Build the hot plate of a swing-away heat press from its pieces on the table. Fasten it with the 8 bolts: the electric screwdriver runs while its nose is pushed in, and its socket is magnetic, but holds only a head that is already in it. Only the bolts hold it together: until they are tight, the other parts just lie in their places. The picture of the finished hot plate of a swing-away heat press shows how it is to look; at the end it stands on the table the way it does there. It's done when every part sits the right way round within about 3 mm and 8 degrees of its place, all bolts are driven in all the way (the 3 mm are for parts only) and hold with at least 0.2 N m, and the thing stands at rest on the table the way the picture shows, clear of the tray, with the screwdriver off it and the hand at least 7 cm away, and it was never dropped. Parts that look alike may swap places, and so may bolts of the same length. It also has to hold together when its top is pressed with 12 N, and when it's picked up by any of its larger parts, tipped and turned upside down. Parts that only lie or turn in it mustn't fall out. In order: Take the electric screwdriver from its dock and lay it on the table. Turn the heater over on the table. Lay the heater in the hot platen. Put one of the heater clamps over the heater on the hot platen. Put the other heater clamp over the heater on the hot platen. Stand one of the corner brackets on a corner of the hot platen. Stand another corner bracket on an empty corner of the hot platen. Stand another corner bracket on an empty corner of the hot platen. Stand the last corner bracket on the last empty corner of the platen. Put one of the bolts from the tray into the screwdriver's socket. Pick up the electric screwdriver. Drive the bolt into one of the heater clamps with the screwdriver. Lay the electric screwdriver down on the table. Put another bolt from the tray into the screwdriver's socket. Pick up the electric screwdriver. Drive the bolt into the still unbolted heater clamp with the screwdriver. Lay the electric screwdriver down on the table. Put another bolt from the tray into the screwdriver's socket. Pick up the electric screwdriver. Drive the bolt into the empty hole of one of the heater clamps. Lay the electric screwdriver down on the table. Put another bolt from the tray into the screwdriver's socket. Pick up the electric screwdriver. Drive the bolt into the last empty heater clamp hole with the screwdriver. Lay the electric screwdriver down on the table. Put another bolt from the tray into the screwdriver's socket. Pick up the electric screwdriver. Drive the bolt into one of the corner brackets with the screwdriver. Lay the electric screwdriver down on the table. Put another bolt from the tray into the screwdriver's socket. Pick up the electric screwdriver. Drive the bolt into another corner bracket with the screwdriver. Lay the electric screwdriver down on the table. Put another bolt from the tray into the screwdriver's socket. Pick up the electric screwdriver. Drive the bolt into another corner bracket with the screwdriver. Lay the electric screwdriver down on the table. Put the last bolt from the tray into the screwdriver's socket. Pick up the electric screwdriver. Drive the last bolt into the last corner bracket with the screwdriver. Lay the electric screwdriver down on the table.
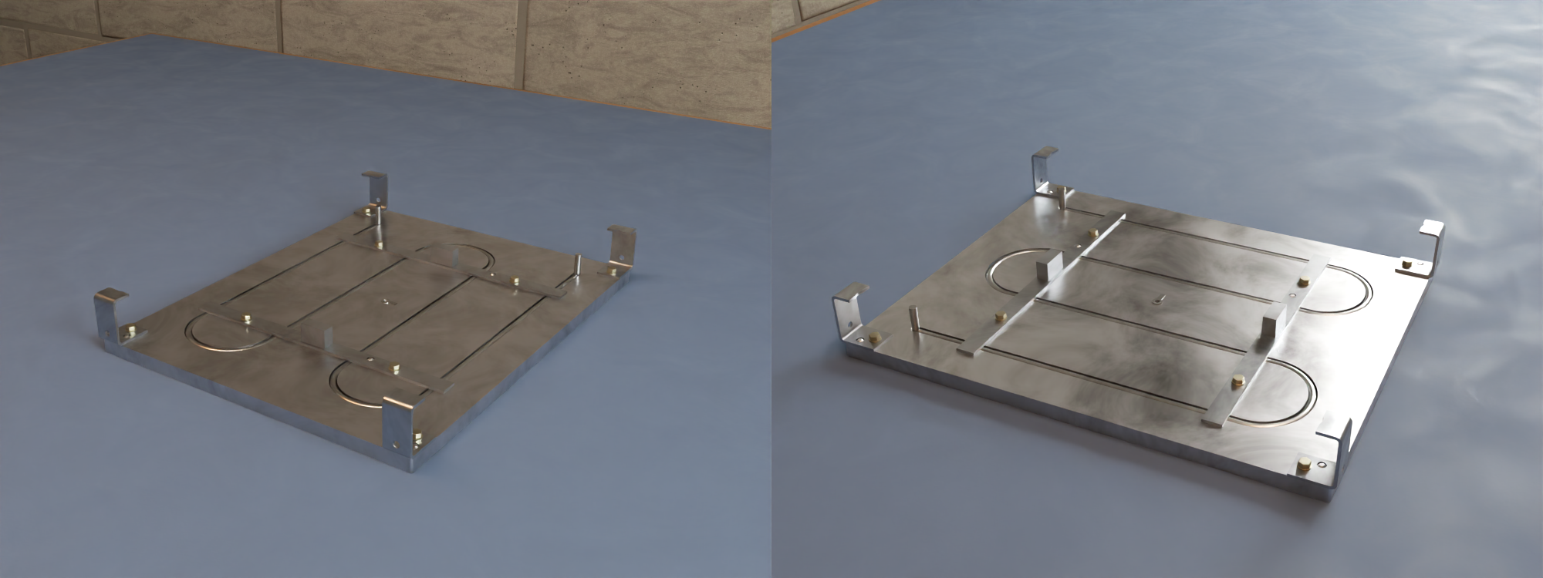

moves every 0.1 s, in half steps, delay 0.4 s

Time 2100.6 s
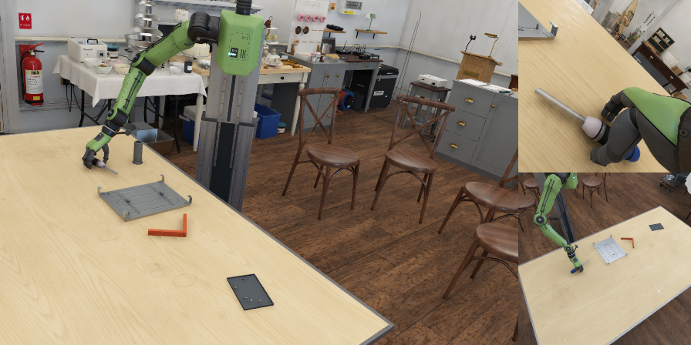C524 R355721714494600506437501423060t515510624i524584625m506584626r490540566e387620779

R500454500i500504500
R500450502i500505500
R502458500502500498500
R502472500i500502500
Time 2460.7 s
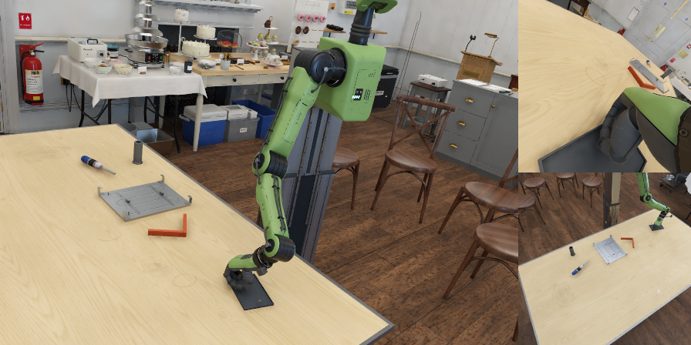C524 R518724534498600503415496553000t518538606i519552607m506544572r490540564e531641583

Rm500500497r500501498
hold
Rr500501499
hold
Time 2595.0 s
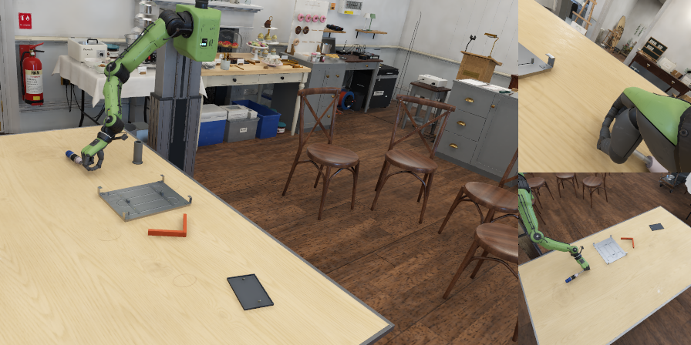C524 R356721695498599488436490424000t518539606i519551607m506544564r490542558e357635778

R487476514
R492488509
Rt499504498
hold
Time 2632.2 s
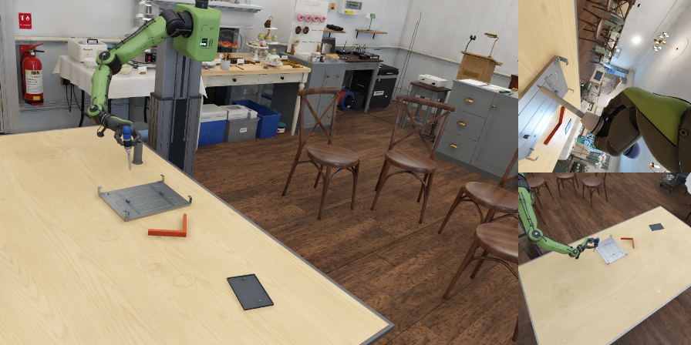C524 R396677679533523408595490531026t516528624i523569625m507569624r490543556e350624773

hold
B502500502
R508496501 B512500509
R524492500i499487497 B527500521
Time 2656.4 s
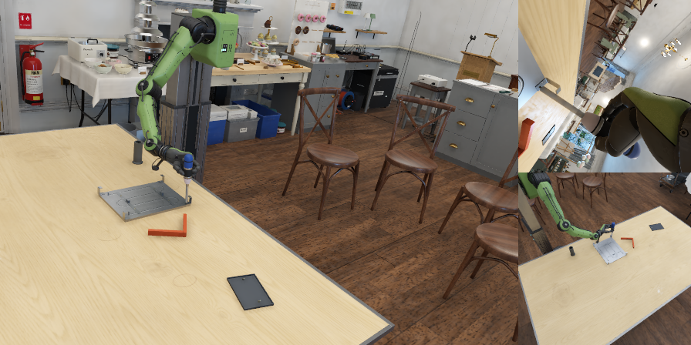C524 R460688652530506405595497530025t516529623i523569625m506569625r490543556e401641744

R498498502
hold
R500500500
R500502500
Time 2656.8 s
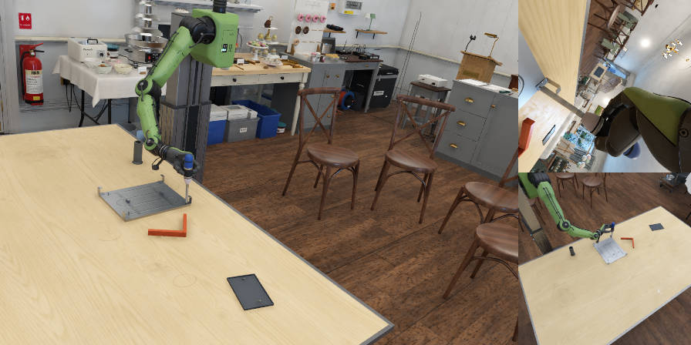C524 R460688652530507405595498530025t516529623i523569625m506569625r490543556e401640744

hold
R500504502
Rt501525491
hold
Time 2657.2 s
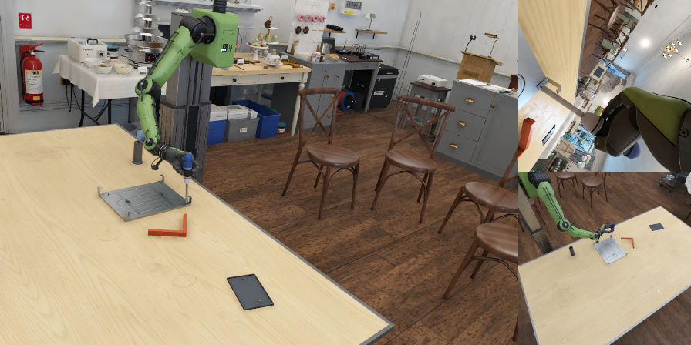C524 R460688652530506405595498530025t516529623i523569625m506568625r490543556e400640744

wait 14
R506502501501502504500
R514500500
R512500500501502504500
R506498501
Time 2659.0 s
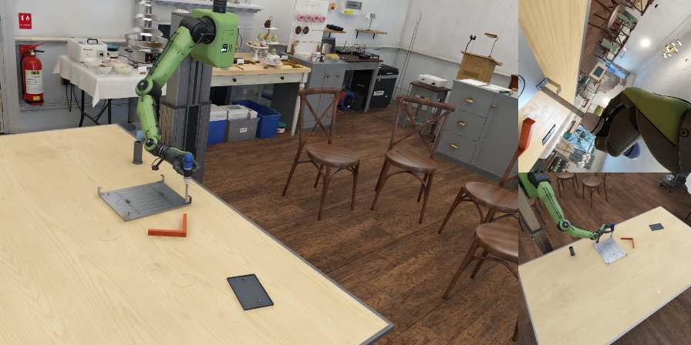C524 R460688652530506405595498530025t516529623i523569625m506568625r490543556e401641744

R502498500
hold
R502496500
R502494500
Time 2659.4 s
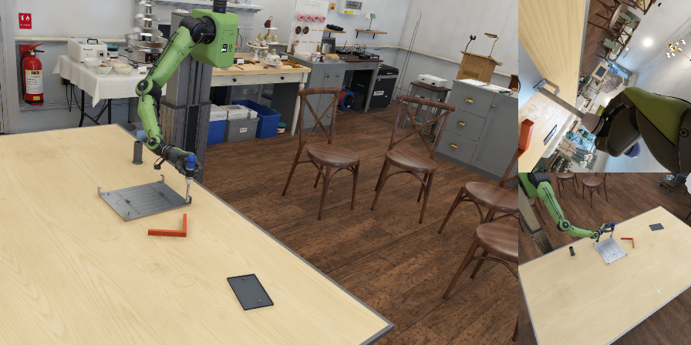C524 R462688652529508404596500529025t515529623i523569625m506569625r490543556e401641745

R500490500498498500500
R500486500498496500500
R500484500
R502486500500498498500
R502492500500498498500
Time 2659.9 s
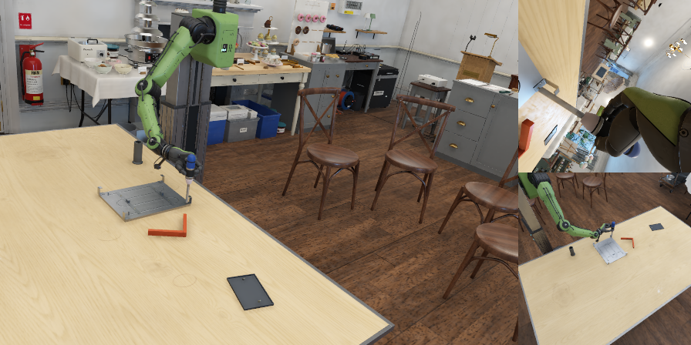C524 R462688652529508405596500529025t516529623i523569625m506569625r490543556e400640745

R500496502
R500498502
hold
hold
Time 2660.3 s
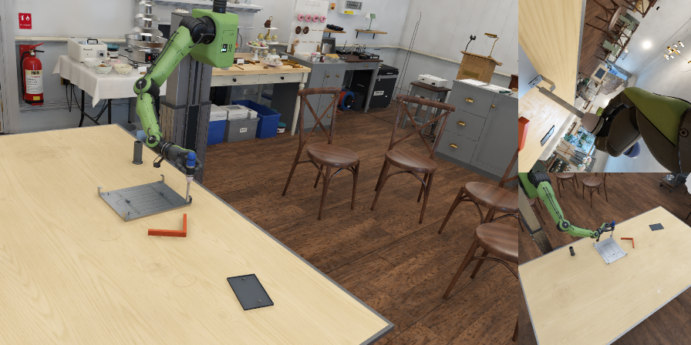C524 R462686652531507405595500531025t516529623i523569625m506569625r490543556e399639744

hold
hold
hold
R500494500
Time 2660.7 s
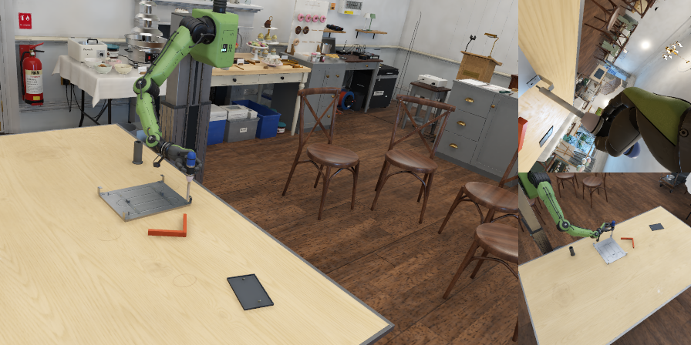C524 R462685652531507405595499532025t516529623i523569625m506569625r490543556e399639744

R500488500500498500500
R498478500502494502500
R494470499502492502500
R492466497502492502500m499488495
R491466494502492502500
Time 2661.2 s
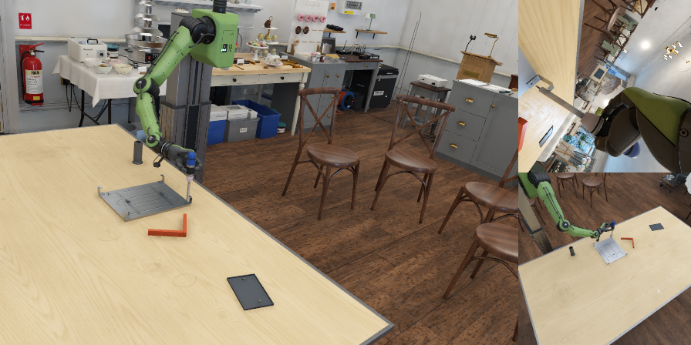C524 R462685652532507405595499532025t516529623i523569625m506569625r490543556e399639744

R493470495500492500500
R494478497500494500500
R498488500
R500494500
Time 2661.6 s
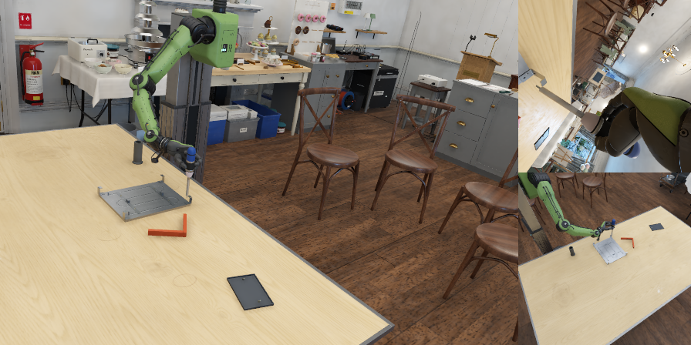C524 R461680651536509407593500536025t516529623i523569625m506569625r490543556e394634742

hold
hold
hold
hold
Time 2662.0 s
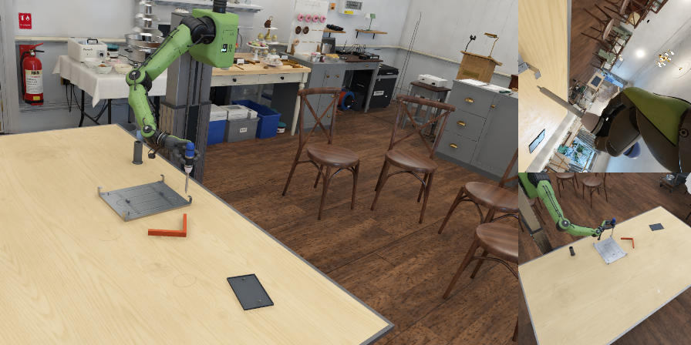C524 R460675651540509409592501540025t516529623i523569625m506568624r490543556e391630740

hold
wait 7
Rt501525491
hold
hold
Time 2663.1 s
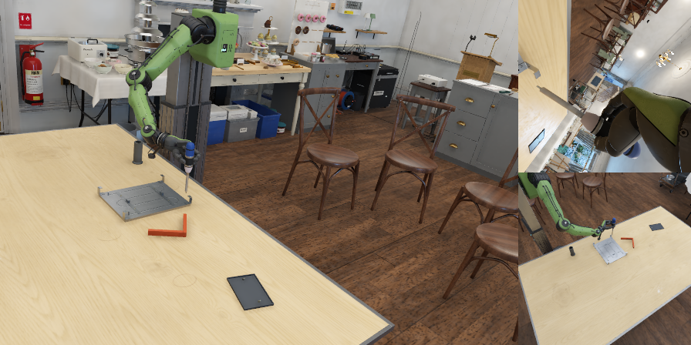C524 R460675650540509409592501540025t516529623i523569625m506568624r490543556e391631740

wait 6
Ri499487496
hold
hold
hold
hold
hold
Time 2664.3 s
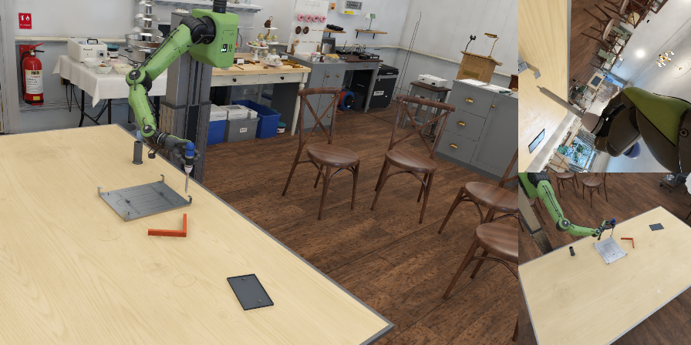C524 R460675650540509409592501540025t516529623i523569625m506568624r490543556e391631740

Rt500525491
hold
hold
Rt501525491
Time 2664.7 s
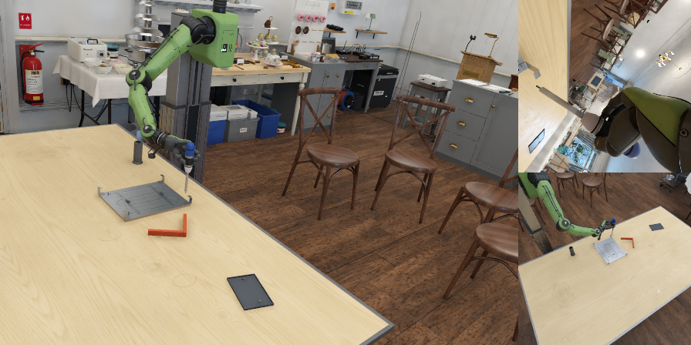C524 R460675650540509409592501540025t516528623i524569625m506568624r490543556e391631740

Rm500488496
hold
hold
hold
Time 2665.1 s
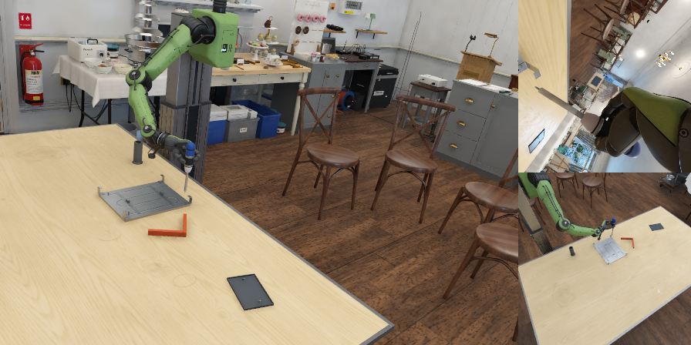C524 R460675650540509409592501540025t515528623i524569625m506569624r490543556e391631740

hold
hold
hold
hold
Rt502525491
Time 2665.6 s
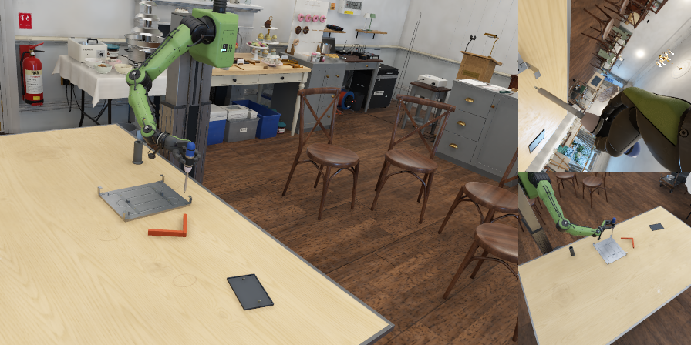C524 R460675650540509409592501540025t515529623i524569625m507569625r490543556e391631740

hold
hold
hold
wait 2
R500494502
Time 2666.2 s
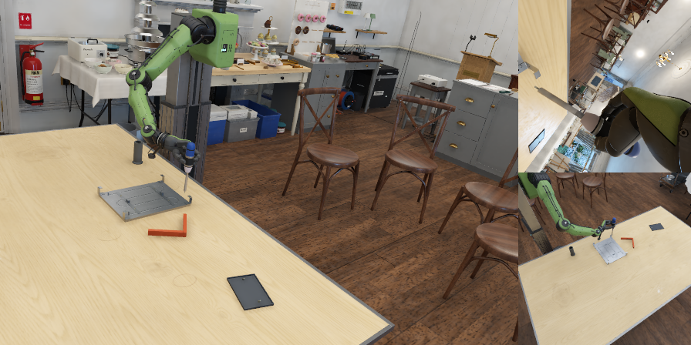C524 R460675650540509409592501540025t516529623i524569625m507569625r490543556e391631740

R500482502
R502464502e500468500
R502452502e498456500
R500448502e498450500
R500456502e500456500
R500468500
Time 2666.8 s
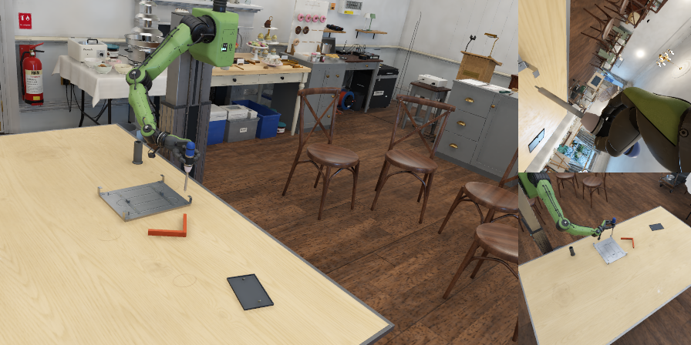C524 R460674650539509409592501540025t516528623i524569625m507569625r490543556e391629740

hold
hold
hold
Rt502525491
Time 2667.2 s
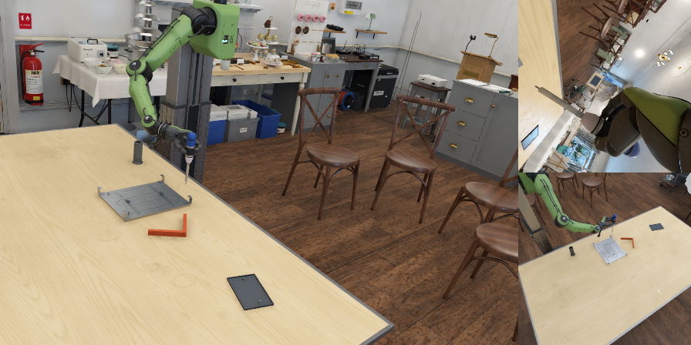C524 R460664651540509409592501540025t516528623i524569625m507569625r490543556e391619740

hold
hold
R500498502
R486504500506500503500
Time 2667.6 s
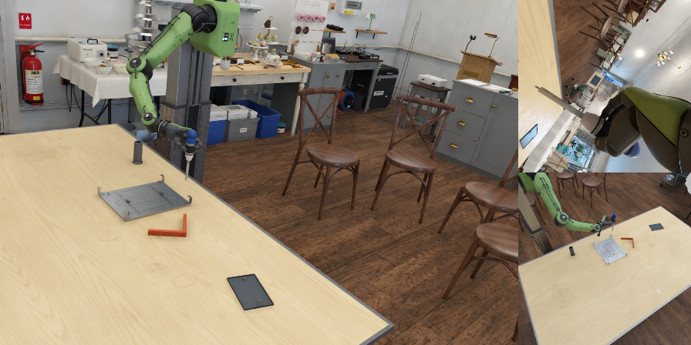C524 R460663650539509409592501540025t516528623i524569625m507569625r490543556e391618740

R466512496513502506500
R441520492521506510500
R422526491528510513500
R414528491530512513500
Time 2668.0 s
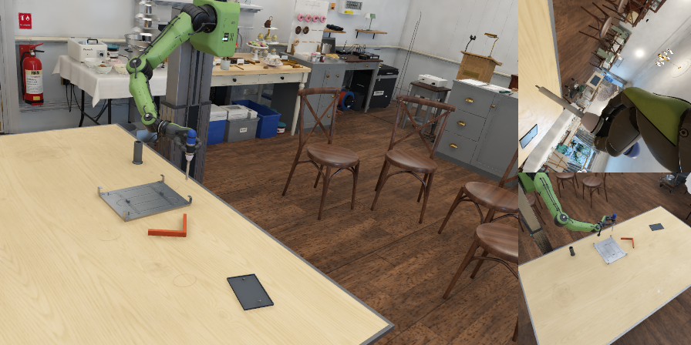C524 R460663650539509409592501540025t516528623i524569625m507569625r490543556e391618740

R416528494530516513500
R418528494531518511500
R419524496531520509500
R421524499531522507500
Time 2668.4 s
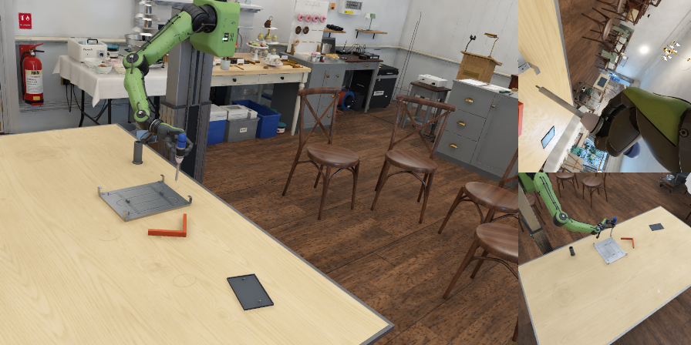C524 R449667649535525410593501536025t516528623i524569625m507569625r490543556e387612738

R425522501529522507500
R430522506528524505500
R434520507528526503500
R436518509526528502500
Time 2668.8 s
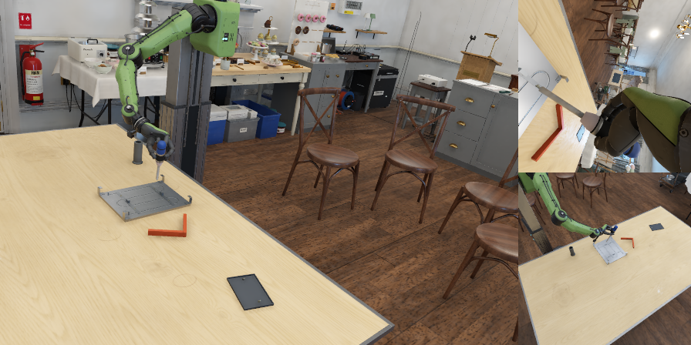C524 R431674648522547414597501525025t516528623i524569625m507569625r490543556e381605736

R436518509524528502500
R437518512524528500500
R443518513523530498500
R445518513521530497500
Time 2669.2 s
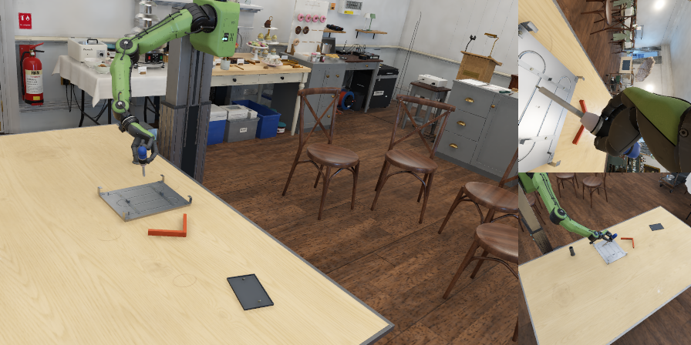C524 R415680650506564424600501508025t516528623i524569625m507569625r490543556e378599736

R447516515519532495500
R447514515519532495500
R448514517517532495500
R450512518517532495500
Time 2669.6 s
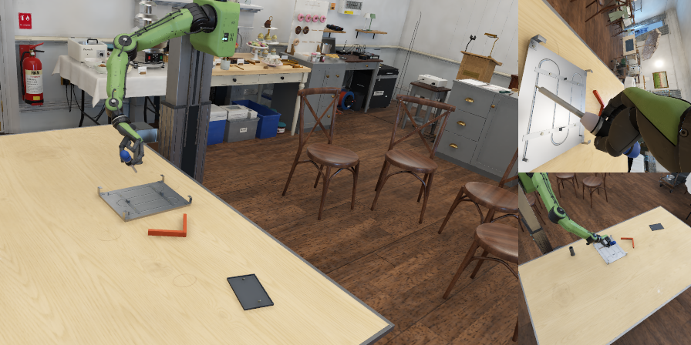C524 R402685652492577436599501488025t516528623i524569625m507569625r490543556e377596736

R452512518515534493500
R457512517515534493500
R456514521514534492500
R458512521514534492500
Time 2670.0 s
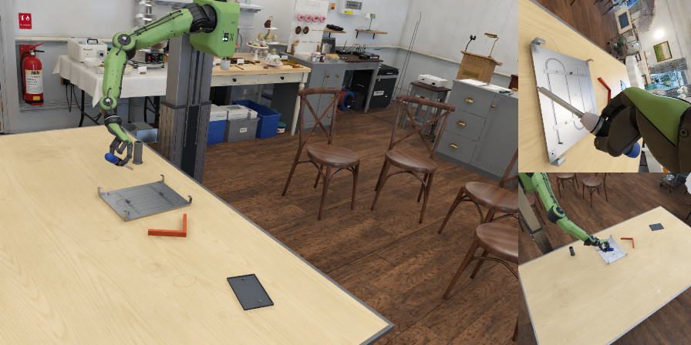C524 R390688656482585451594500466025t516528623i524569625m507569625r490543556e375595737

R458512521512534492500
R460512522510534491500
R459514523510534491500
R461512524510534491500
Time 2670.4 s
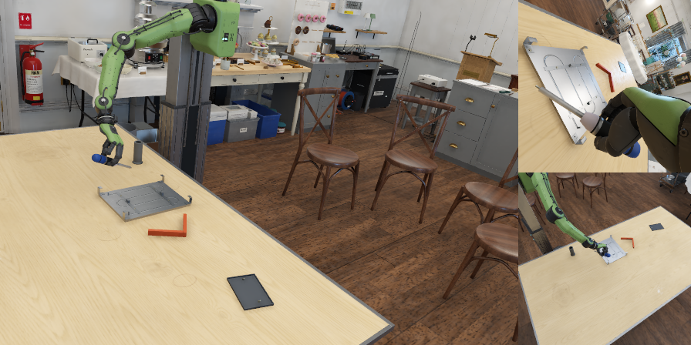C524 R380692661477591466583500444025t516528623i524569625m507569625r490543556e374594738

R461512524508536491500
R463512524508536491500
R465512524506534489500
R465512524506534491500
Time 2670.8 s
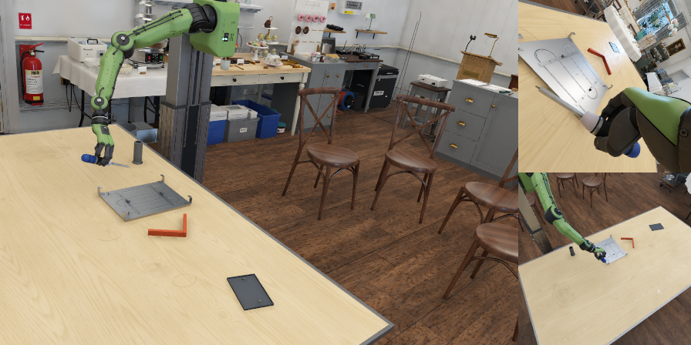C524 R372695666476595479567501425025t516528623i524569625m507569625r490543556e373595740

R463514526506536491500
R465514528504536490500
R465514528504536490500
R467514529502536490500
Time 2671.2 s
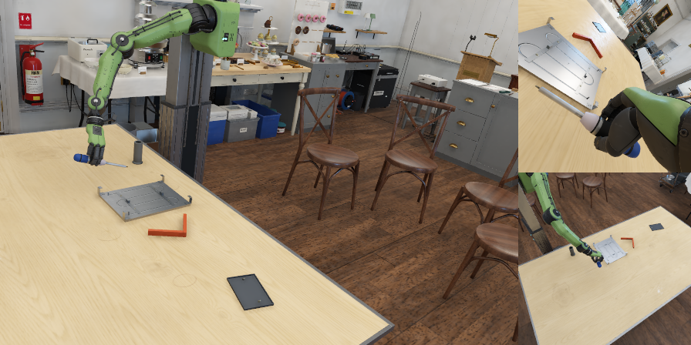C524 R364698672479597491546501411025t516529623i524569625m507569625r490543556e372596743

R467512529502536490500
R474510524501530492500
R480508521501522494500
R483508517501518496500
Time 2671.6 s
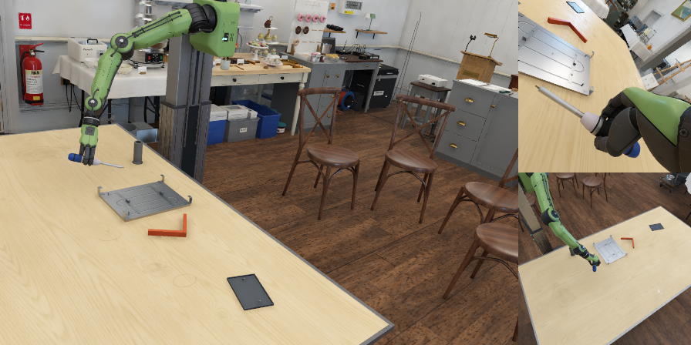C524 R357702678485599499521502402025t516529623i524569625m507569625r490543556e371598746

R485506518501518496500
R485506518501518496500
R485506518501518496500
R483506515499518496500
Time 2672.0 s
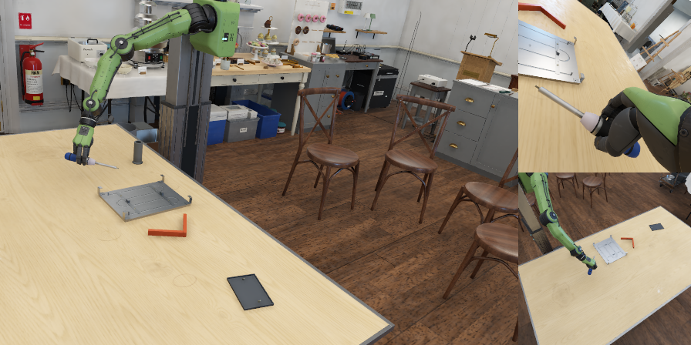C524 R351705683491600502500502400025t516529623i524569625m507569625r490543556e370600749

R485506516499518496500
R485506518499518496500
R484508520501518496500t503525491
R484508520498518498500
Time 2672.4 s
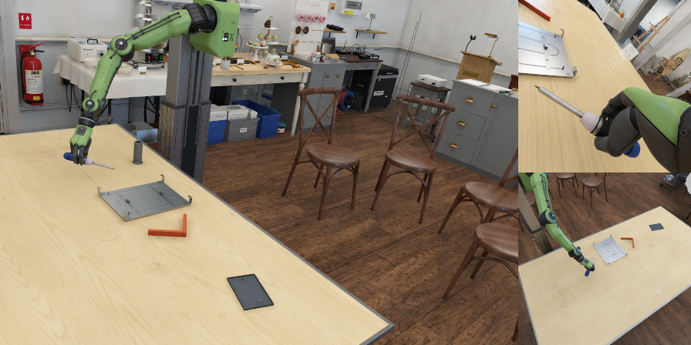C524 R348706687495600504487503401025t516529623i524569625m507569625r490543556e370601751

R485508518498518498500
R485506518499518496500
R484508520499518496500
R484508522498518498500
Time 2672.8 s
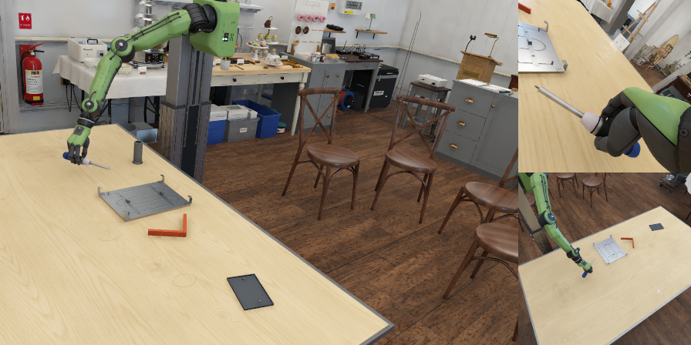C524 R345708691499600504474503403025t516529623i524569625m507569625r490543556e370602753

R486506522498518498500
R483508526499522496500
R480512531497526495500
R484510524498520498500
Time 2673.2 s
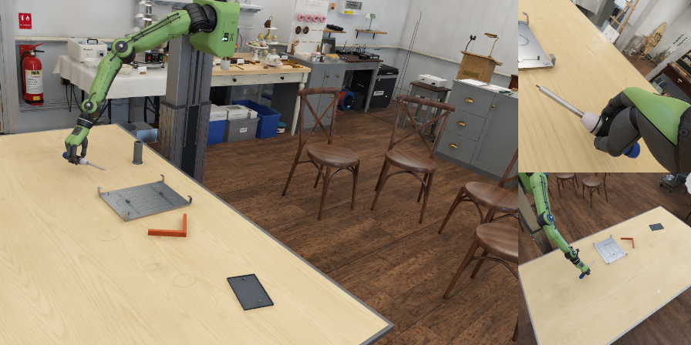C524 R342710695502600503462504408025t516528623i524569625m507568625r490543556e370604755

hold
R500498502500502500500
hold
hold
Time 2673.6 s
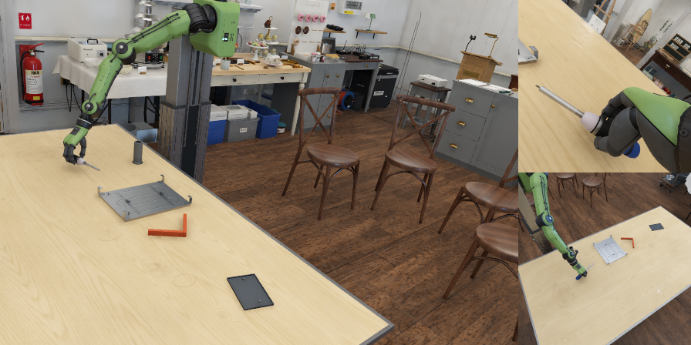C524 R339713700505600502447504415025t516528623i524569625m507568625r490543556e370606758

hold
hold
hold
hold
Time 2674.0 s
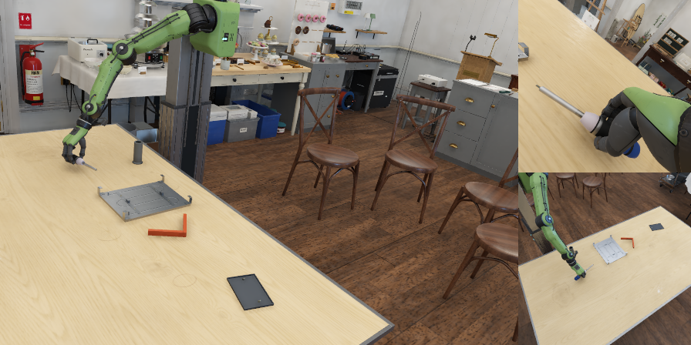C524 R338713701505600501444504417025t516528623i524569625m507568625r490543556e370606758

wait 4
R500504498
R500510498498502502500
R500518500497502504500
R500522500497502506500
R500524500t502525491
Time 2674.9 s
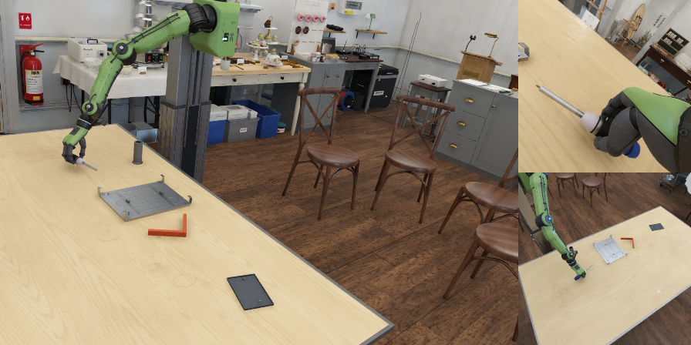C524 R338713701505600501444504417025t516528623i524569625m507568625r490543556e370606758

R502520500
R500514500
R500512500
R500508500
